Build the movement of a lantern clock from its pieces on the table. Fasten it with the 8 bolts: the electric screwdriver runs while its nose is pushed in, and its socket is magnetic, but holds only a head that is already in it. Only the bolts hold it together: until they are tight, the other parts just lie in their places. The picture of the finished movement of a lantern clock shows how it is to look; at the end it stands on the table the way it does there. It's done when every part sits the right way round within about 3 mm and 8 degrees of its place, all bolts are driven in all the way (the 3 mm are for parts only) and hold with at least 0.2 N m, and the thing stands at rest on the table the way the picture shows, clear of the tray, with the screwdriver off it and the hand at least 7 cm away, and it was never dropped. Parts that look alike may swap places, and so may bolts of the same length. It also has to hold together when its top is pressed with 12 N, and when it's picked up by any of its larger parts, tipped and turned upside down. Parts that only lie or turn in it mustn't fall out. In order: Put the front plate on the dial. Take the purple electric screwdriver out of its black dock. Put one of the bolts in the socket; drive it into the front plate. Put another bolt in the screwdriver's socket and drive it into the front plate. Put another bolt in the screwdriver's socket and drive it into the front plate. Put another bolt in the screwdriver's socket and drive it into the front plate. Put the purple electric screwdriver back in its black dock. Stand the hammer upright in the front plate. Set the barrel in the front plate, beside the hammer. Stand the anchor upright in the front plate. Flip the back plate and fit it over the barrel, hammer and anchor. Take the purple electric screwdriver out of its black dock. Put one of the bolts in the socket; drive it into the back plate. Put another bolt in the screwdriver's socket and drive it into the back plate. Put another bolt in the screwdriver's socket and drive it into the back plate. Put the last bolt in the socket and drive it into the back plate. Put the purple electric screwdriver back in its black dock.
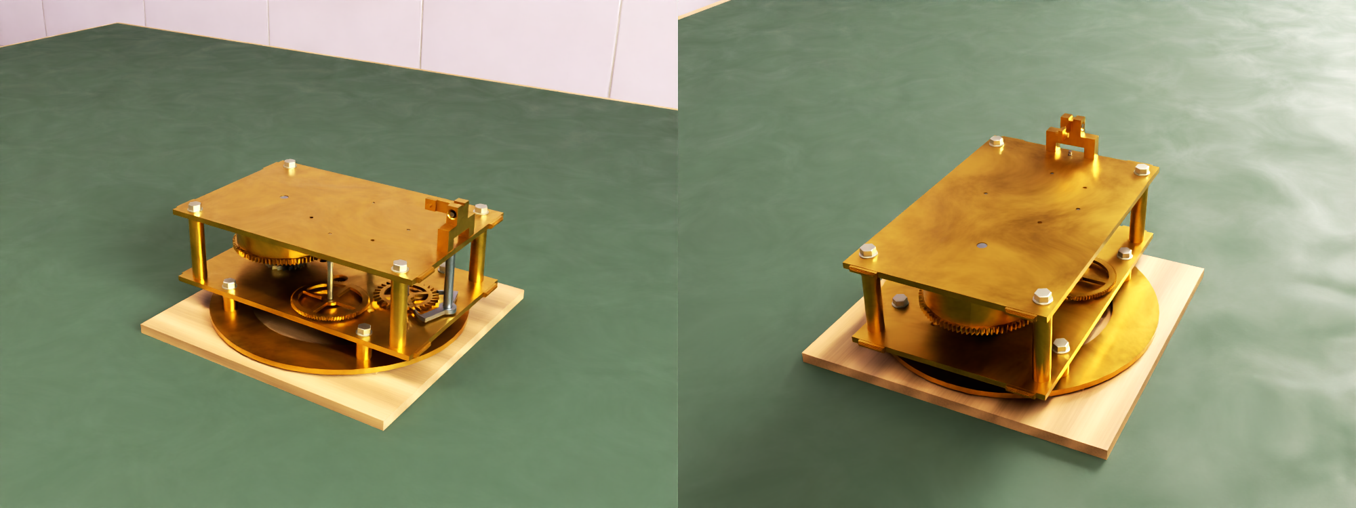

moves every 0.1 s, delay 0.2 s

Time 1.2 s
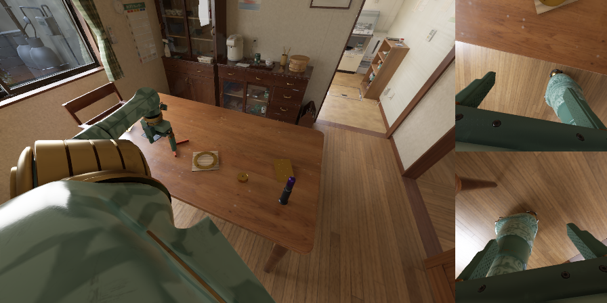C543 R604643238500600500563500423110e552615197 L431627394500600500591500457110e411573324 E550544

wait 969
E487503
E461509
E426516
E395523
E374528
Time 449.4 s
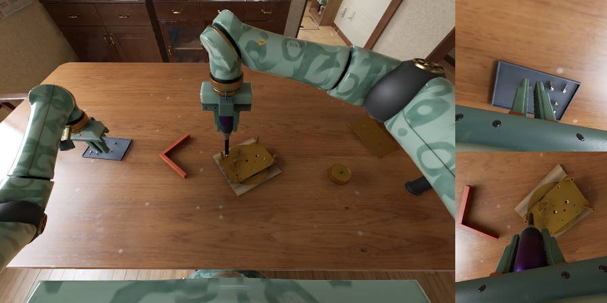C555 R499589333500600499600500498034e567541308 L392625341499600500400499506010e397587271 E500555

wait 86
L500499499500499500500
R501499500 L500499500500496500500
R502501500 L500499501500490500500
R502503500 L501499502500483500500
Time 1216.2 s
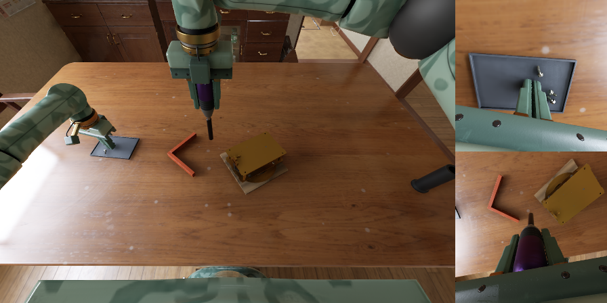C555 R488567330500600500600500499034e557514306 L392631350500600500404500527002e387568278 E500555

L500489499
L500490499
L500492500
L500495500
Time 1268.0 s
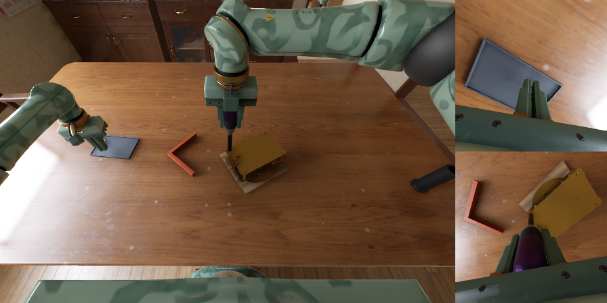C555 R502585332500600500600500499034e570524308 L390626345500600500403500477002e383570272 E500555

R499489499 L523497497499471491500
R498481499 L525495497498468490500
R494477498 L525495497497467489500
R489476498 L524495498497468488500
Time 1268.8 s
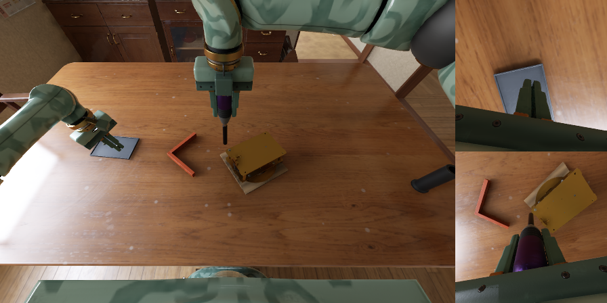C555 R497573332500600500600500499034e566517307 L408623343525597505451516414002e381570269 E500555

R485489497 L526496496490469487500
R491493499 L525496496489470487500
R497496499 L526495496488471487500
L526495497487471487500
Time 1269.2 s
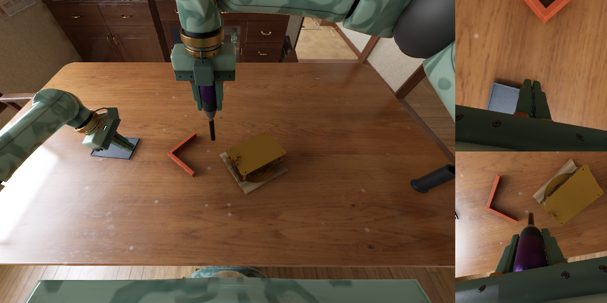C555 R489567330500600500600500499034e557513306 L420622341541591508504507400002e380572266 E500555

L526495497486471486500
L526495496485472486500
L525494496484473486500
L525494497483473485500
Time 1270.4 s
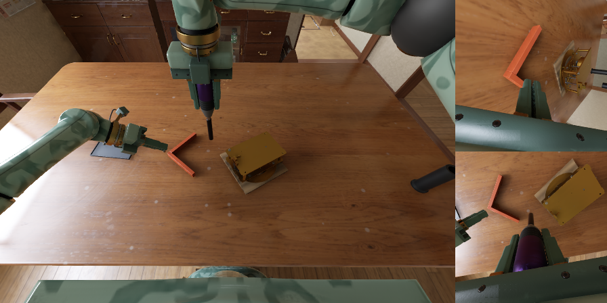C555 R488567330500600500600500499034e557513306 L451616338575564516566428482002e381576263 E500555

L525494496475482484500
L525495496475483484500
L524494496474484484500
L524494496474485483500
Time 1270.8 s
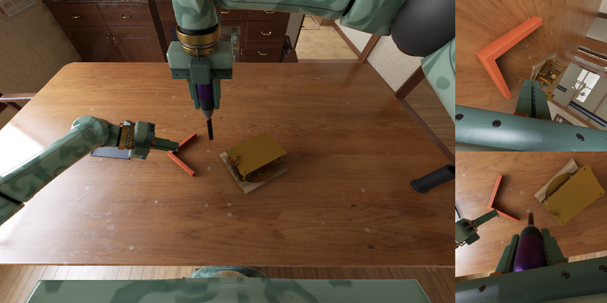C555 R488567330500600500600500499034e557513306 L461614336584552518547416527002e383578262 E500555

L524494496473486483500
L524494496473487483500
L523493497472489484500
L524494496472490483500
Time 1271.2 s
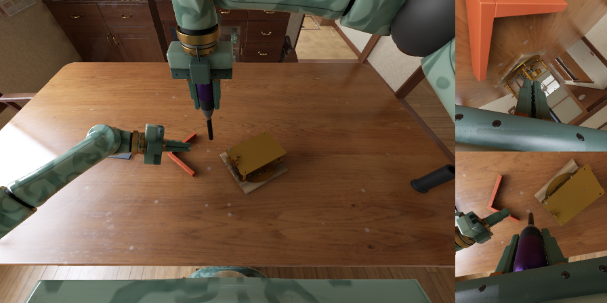C555 R488567330500600500600500499034e557513306 L473611335591537520513430570002e386582263 E500555

L523494496471491483500
L522494496472492483500
L520494497474494485500
L517495497477495487500
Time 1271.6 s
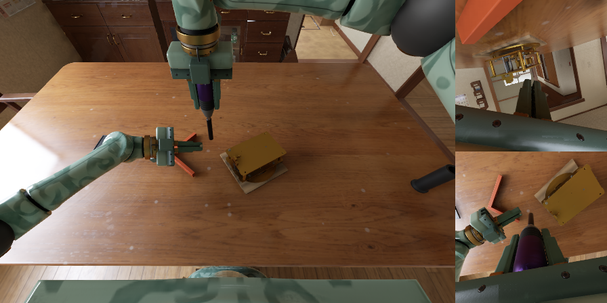C555 R488567330500600500600500499034e557513306 L481609333595524521490460591002e389585263 E500555

L512496498484497491500
L507498498491498494500
L503498499496499497500
L501499499
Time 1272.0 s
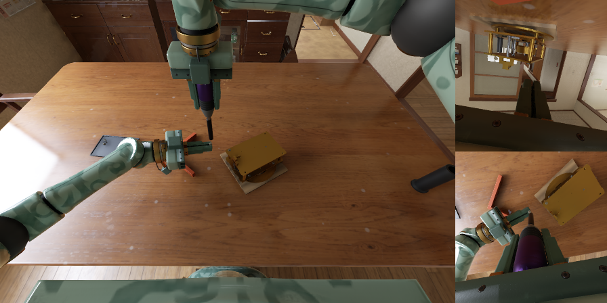C555 R488567330500600500600500499034e557513306 L489607333597513522479497598002e393589264 E500555

hold
hold
hold
hold
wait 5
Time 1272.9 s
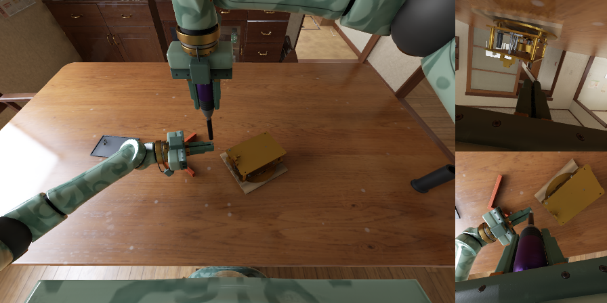C555 R488567330500600500600500499034e557513306 L489607332597511522478499598002e393589264 E500555

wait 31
R500501499
R500503500
R501507501
R502510501
R501510500
R500508500 L500499500
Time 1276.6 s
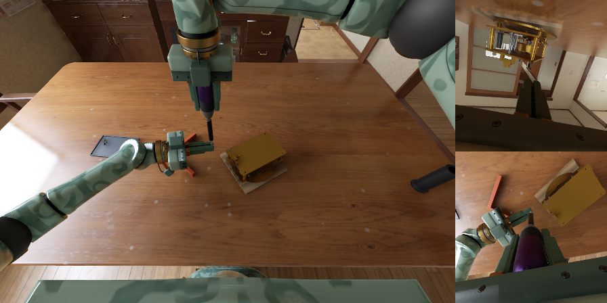C555 R488569331500600500600500499034e557514306 L489607332597511522478499598002e393589264 E500555

R499506500
R500504499
R500504499
R500506499
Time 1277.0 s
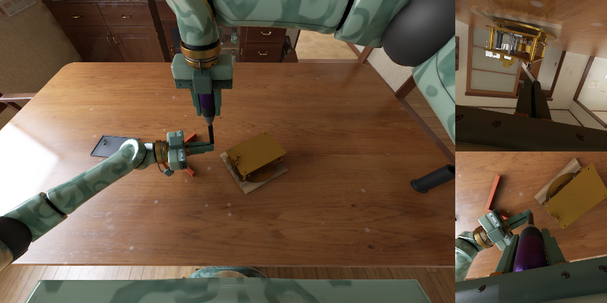C555 R488573331500600500600500499034e557516307 L489607332597512522478499598002e393589264 E500555

R500506499
R500505499
R500504499
hold
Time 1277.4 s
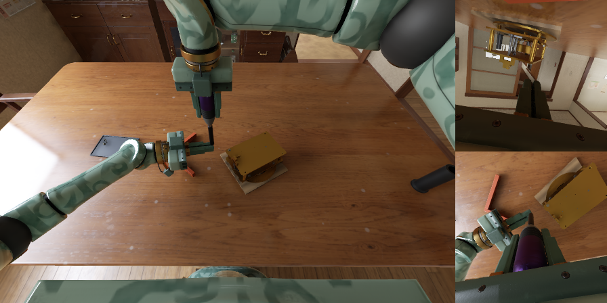C555 R488574331500600500600500499034e557517307 L489608332597512522478499598002e393589264 E500555

hold
hold
R501501499
R501500499
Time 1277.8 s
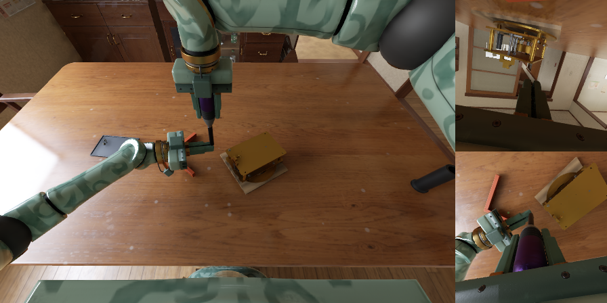C555 R488575331500600500600500499034e557518307 L489608333597512522478499598003e393589264 E500555

R500500499
R500499499
R500498499
hold
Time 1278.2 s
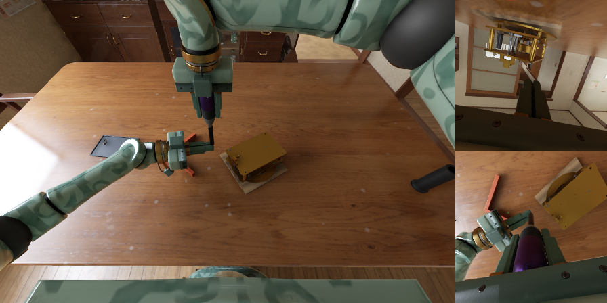C555 R488574331500600500600500499034e557517307 L489607333597512522478499598002e393589264 E500555

hold
hold
R500499499
hold
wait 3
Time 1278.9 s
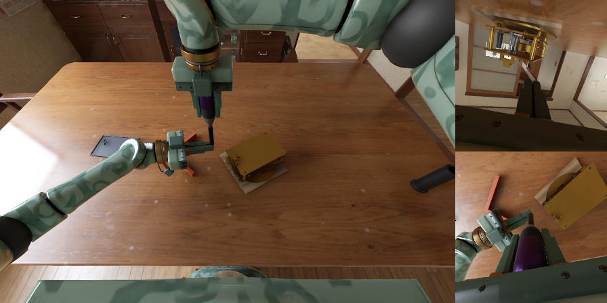C555 R488574331500600500600500499034e557517307 L489607332597512522478499598002e393589264 E500555

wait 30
L500499499500500500520
hold
R500499499
hold
L499500499
L497499498
R500497499 L491499498500500501500
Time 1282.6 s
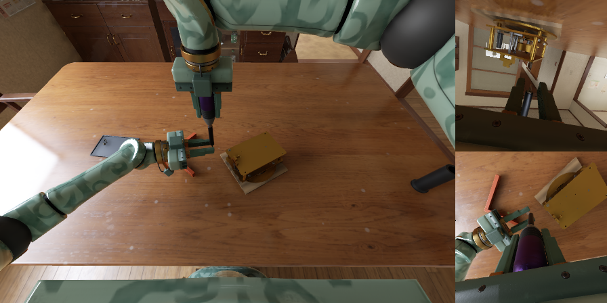C555 R488574331500600500600500499034e557517307 L489607332597511522478499598022e393589264 E500555

R500496499 L484500498501500503500
R503493499 L477502499502501507500
R508491499e508499500 L468504501504502512500
R516492500 L461506505506503517500
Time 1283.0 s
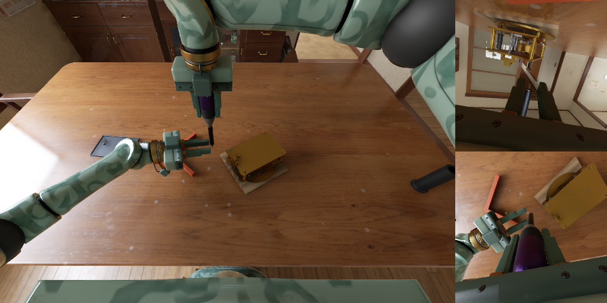C555 R488574331500600500600500499034e557517307 L485607332597513522478498598022e391587262 E500555

R527495500 L457508507508504522500
R537497499 L456510508508505524500
R545498499 L458510508507506524500
R550500498 L458511508506507524500
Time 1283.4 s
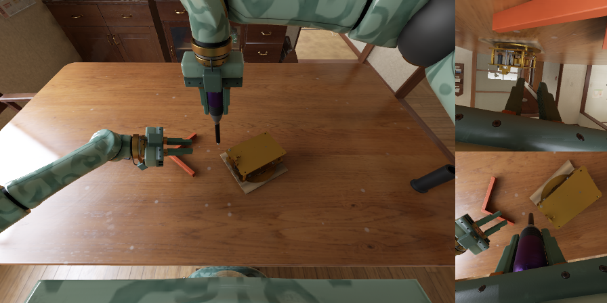C555 R495571331500600500600500499034e564516307 L470610334592534520484485598022e382577263 E500555

R553501497 L456510509506508525500
R553501496 L453510509506509525491
R552501496 L451510510505510525500
R549503497 L450510509504510525500
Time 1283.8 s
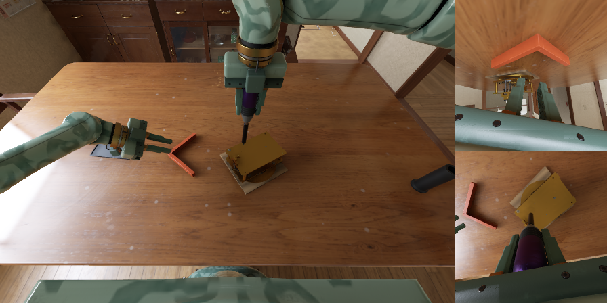C555 R518572330499600501600501499034e588516302 L449615338574565516504472596022e377565266 E500555

R544504498 L451509508503511524500
R538506498 L451509508502512524500
R528509499 L453508508501512523500
R518511499 L454507508500513523500
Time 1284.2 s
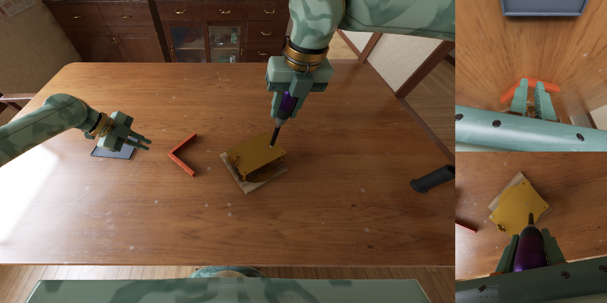C555 R535573329499600500600501499034e600517296 L431619342553584512525471592013e376561269 E500555

R508510499 L454506509499513523500
R503506499 L453506510498513522500
R500502499 L452507509498512520500
L456507508498510516500
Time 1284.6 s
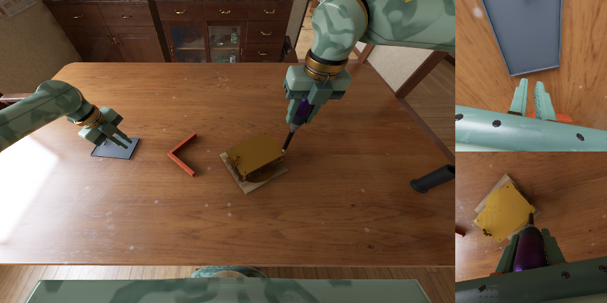C555 R544578329500600500600500499034e607519292 L408622346520598505552485584013e379558276 E500555

L463505507499507510500
L472504506499504506500
L482503504
L491502503
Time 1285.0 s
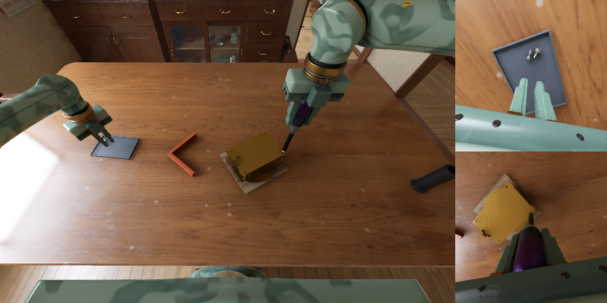C555 R544579329500600500600500499034e607520292 L390625350501600501564499577013e382558279 E500555

hold
hold
hold
hold
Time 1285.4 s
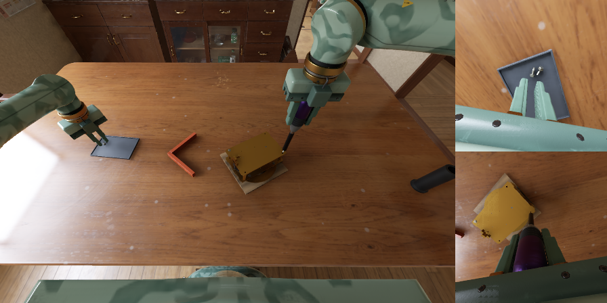C555 R544579329500600500600500499034e607520292 L387626351500600500564500577013e383558280 E500555

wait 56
R500499500 L499500499500501500500
R500500500 L499503500500502500500
R500501500 L499506499500503500500
R500502500 L500508499500504500500
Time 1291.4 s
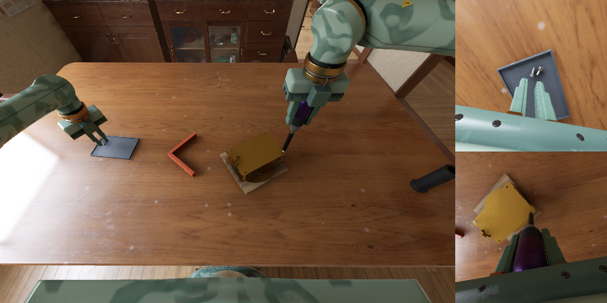C555 R544579329500600500600500499034e606520292 L387626351500600500565500576013e383558280 E500555

R500503500 L500508498501504500500
R501503500 L500508498501503500500
R501503500 L499506499
R500502500 L500503499
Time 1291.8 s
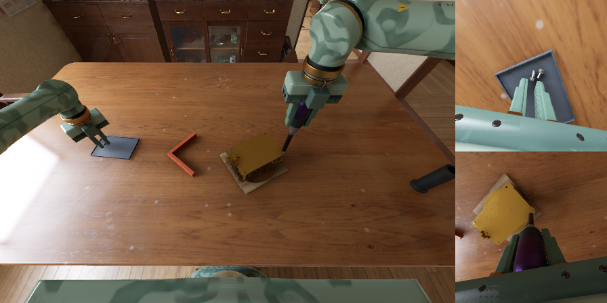C555 R544581329500600500600500499034e606520293 L387629351500600501569499573013e384559280 E500555

R500502499 L500501499500500500487
R500502499
R500501499 L500499499
R500500499 L501497499
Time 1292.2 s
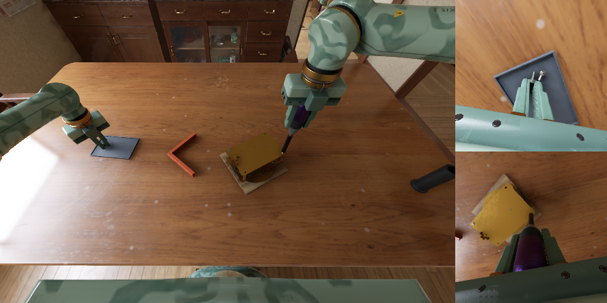C555 R544582329500600500600500499034e606521293 L386631350500600501569499572007e384560280 E500555

L501495496
R500499499 L502494493
L503496489
L503498487
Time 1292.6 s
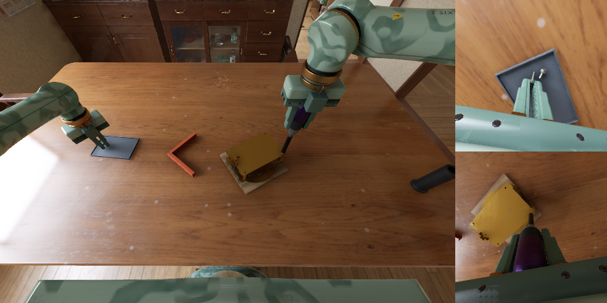C555 R544583329500600500600500499034e606522293 L387630350500600501569499572006e383560279 E500555

L502501488
L502503491
L501503495
L501503498
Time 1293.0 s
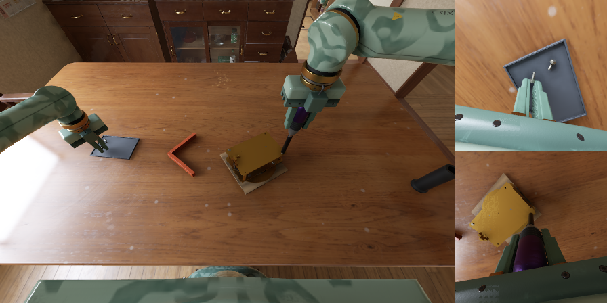C555 R544583329500600500600500499034e607522293 L388630345500600501569499572006e379559275 E500555

L501502499500500500514
L501501499500500500507
hold
hold
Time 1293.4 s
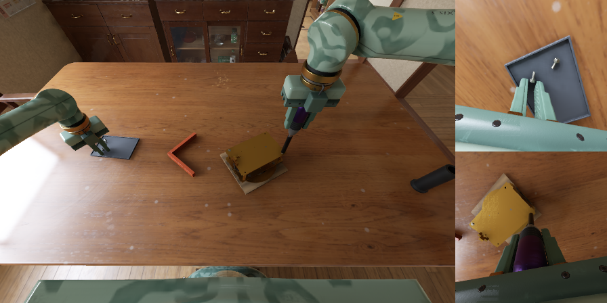C555 R544583329500600500600500499034e607522293 L388631345500600501569499572020e379559274 E500555

L499498500
L500497500
L500495500
L500493500
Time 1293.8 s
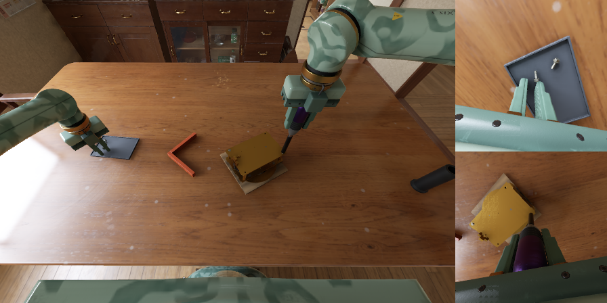C555 R544583329500600500600500499034e606522293 L388631344500600501569500572013e379559274 E500555

L498491501500500500496
L497491502
L495493504
L494495505
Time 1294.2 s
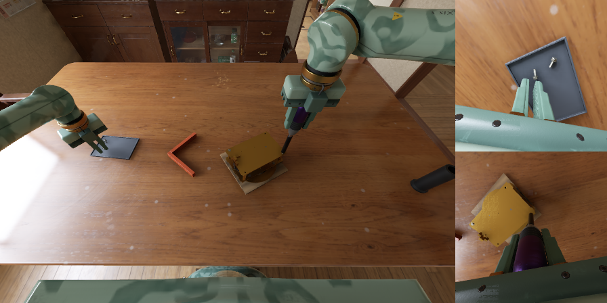C555 R544583329500600500600500499034e606522293 L387628345500600501569500572009e379558274 E500555

L494496505
L495497505
L496497504
L497498503
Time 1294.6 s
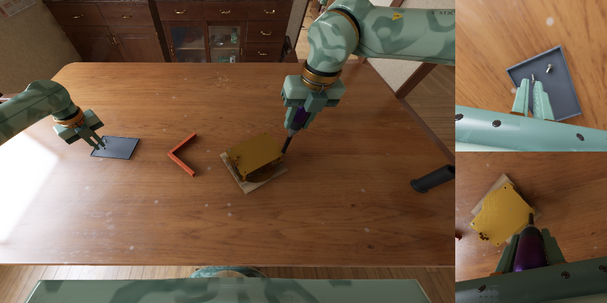C555 R544583329500600500600500499034e607522293 L385626347500600501569500572009e380558276 E500555

L498499501
hold
hold
hold
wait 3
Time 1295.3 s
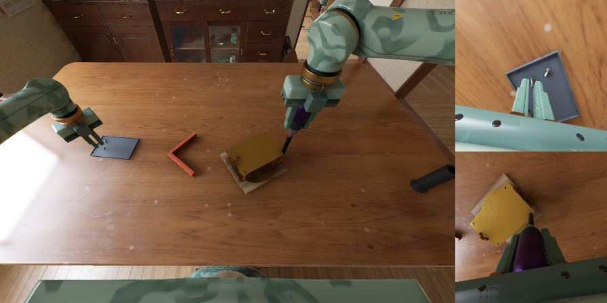C555 R544583329500600500600500499034e606522293 L384626348500600501569500572009e380558277 E500555

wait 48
R500499499 L500499500500503500500
L500499500500507500500
R500501499 L500499500500514500500
R500502500 L500500500500521500500
R500502499 L501500501500528500500
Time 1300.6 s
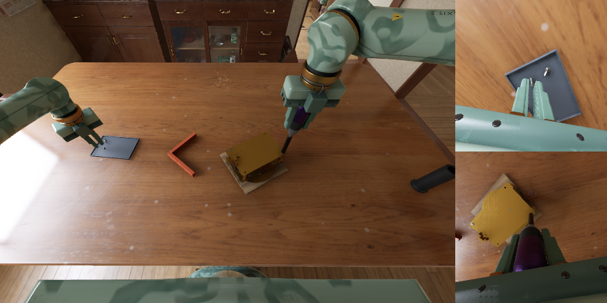C555 R544583329500600500600500499034e607522293 L384626348500600501574500567009e381558277 E500555

R500503499 L501499502500531500500
R500503499 L501499502500533500500
R500503500 L501500502500533500500
R500503500 L501500502500533500500
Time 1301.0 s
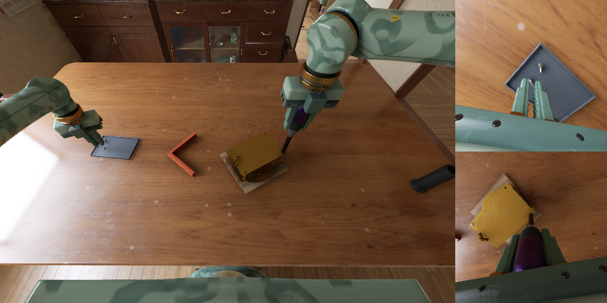C555 R544584330500600500600500499034e606522293 L384626349500600500597500525009e381559278 E500555

R500504500 L501499502500533500500e500499502
L501500502500533500500
L500500502500533500500
R501503499 L501499502500534500500
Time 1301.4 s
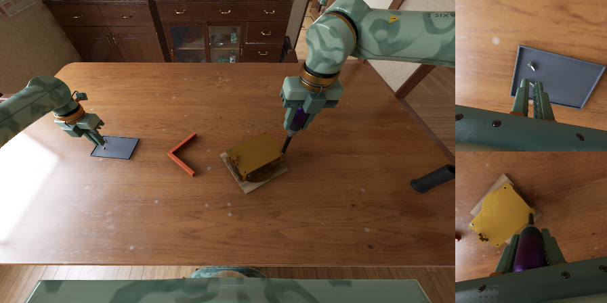C555 R544584330500600500600500499034e606522293 L385625350501600500599499483009e382559278 E500555

L501499502501534500500
R501504500 L500499502500534500500
R500504500 L500499502500535501500
L501499503500535500500
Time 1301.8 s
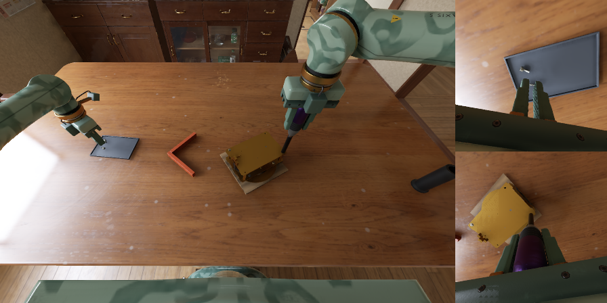C555 R544584330500600500600500499034e607522293 L385625351501600500574499433009e383560279 E500555

R500504499 L502500502500534500500
L501500502500534500500
R501504499 L501500502500533500500
R501504499 L501500502500533500500
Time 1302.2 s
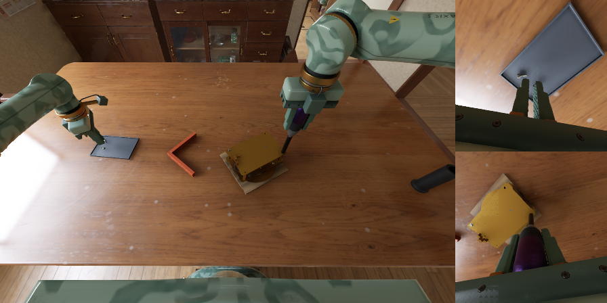C555 R544584329500600500600500499034e606522293 L385625352501600500538499408009e384560280 E500555

L501499502501533500500
R501504499 L501499502501533500500
R501505500 L501499502500533500500
L501500502500533500500
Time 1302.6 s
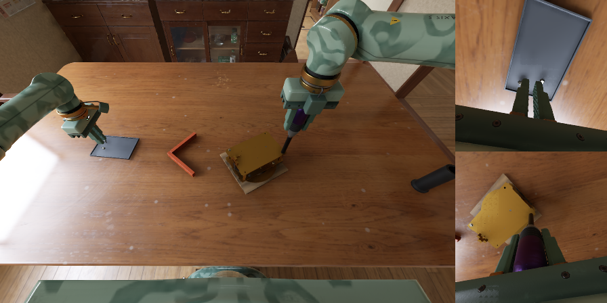C555 R544584329500600501600500499034e607522293 L386625353501600500490500400009e385561281 E500555

L501499503500533500500e502498503
R500504499 L500500503500530500500
L501500503500525500500
L501500502500517500500
